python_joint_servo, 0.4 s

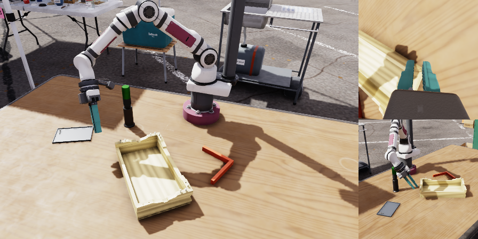R joints 53 46 85 22 68 -60, 385 -293 114, 44 34 -83, -48 -70 -53, 12. Camera 1044 201 688, -79 -23 -56, -29 96 2
arm.servo_j([0.932, 0.805, 1.476, 0.386, 1.192, -1.044])
arm.gripper.move(0.012)

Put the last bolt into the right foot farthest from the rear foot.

arm.servo_j([1.046, 0.924, 1.235, 0.256, 1.201, -1.441])
